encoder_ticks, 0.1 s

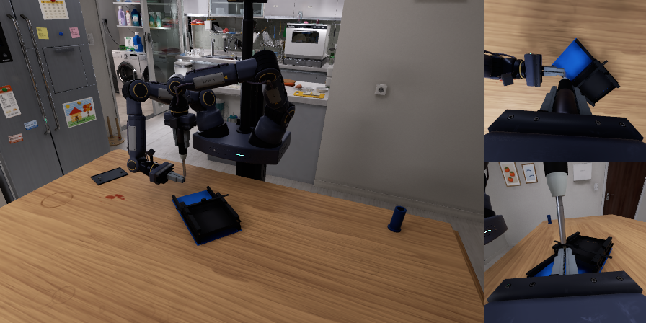R joints 21 67 -4 92 62 77 19, 452 -93 115, 1 100 -9, 100 -1 0, 2. L joints -17 52 37 78 -43 79 64, 452 -77 280, 0 0 -100, 1 100 0, 32. Torso joints 553. Base. Camera 1300 501 723, -83 -32 -46, -37 93 3
2292,2806,2003,3091,2751,2927,2265,2,1851,2640,2473,2939,1555,2942,2771,32,553,0,0,2048

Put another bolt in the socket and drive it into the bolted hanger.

2292,2806,2003,3091,2751,2927,2265,5,1841,2650,2470,2928,1554,2943,2773,22,553,0,0,2048
